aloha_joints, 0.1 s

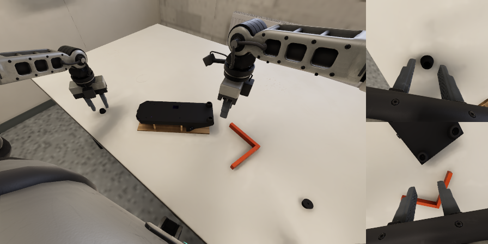R joints 95 -4 -103 64 -80 81 -23, 475 71 140, 0 0 -100, 100 0 0, 36. L joints 42 81 -60 79 -93 72 44, 370 550 33, 0 0 -100, 74 -67 0, 40. Torso joints 380. Base. Head 27 50. Camera 109 35 488, 57 29 -77, 45 -89 0
[0.740, 1.417, -1.052, 1.379, -1.629, 1.253, 0.776, 0.36, 1.655, -0.071, -1.795, 1.115, -1.393, 1.408, -0.405, 0.33, 0.380, 0.000, 0.000, 0.000, 0.469, 0.873]

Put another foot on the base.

[0.728, 1.397, -1.059, 1.355, -1.634, 1.232, 0.768, 0.36, 1.655, -0.071, -1.795, 1.115, -1.393, 1.407, -0.405, 0.33, 0.380, 0.000, 0.000, 0.000, 0.469, 0.873]
